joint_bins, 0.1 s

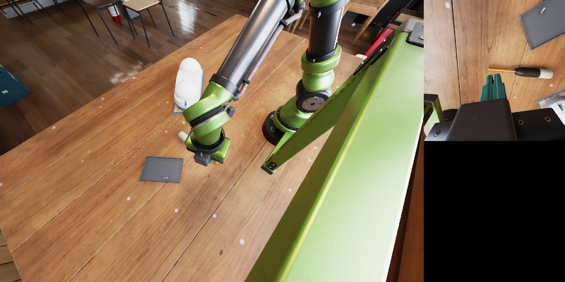R joints -24 22 57 112 -46 72 -35, 128 336 134, 5 -6 -100, 95 31 3, 2. Camera 21 451 527, 30 -36 -88, -77 -64 0

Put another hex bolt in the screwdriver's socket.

132 128 134 135 127 121 109 0
